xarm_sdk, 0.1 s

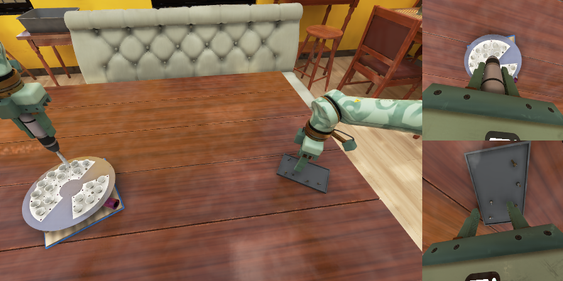R 547 -351 788, 3 5 -100, -85 52 0, 56. L 604 354 953, 0 0 -100, 1 -100 0, 32. Base. Head -8 46. Camera 176 -11 1303, 69 -10 -72, -14 -99 0
right.set_servo_cartesian([547.4, -351.1, 787.7, 179.9, 3.1, -121.6])
right.set_gripper_position(434)
left.set_servo_cartesian([604.0, 354.3, 953.3, 180.0, -0.2, 0.3])
left.set_gripper_position(250)
base.move(0.0, 0.0, 0.0)
head.move(-8.0, 45.6)

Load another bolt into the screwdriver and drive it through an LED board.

right.set_servo_cartesian([547.9, -351.1, 788.1, 179.9, 3.1, -121.6])
right.set_gripper_position(125)
left.set_servo_cartesian([603.9, 354.2, 954.4, 180.0, -0.2, 0.3])
left.set_gripper_position(173)
